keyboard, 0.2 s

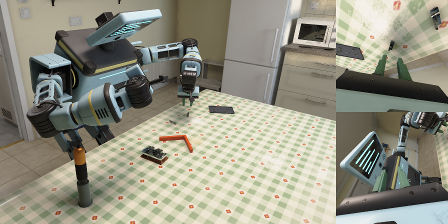R -96 284 991, -7 -6 100, 47 88 9, 30. L 125 583 1404, 4 88 47, -100 0 8, 30. Base. Camera 1429, 1 41 91, 100 -3 0

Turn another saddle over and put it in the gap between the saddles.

L> f4 w1
